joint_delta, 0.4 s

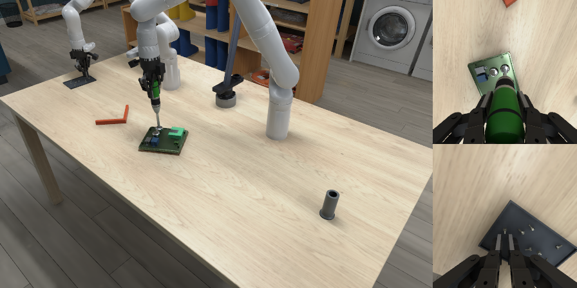R joints -89 55 -49 98 52 53 138, 300 -747 38, 0 0 -100, 87 50 0, 8. L joints 41 31 -14 84 8 66 19, 387 -47 209, 0 0 -100, -97 -26 0, 40. Camera 1103 898 831, -60 -52 -61, -66 75 0

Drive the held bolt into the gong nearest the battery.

R500500500500500500500501 L499498499502499498501490
